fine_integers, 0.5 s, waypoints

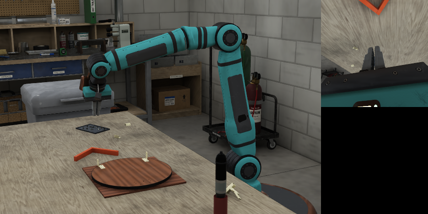R 682 -178 164, -1 -35 -94, 100 -3 0, 5. Camera 1220 1724 644, -39 -89 -23, -91 41 -2
68161,-17809,16448,20586,19985,-3740,472

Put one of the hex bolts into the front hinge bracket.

66771,-35437,16593,19526,18936,-5274,972
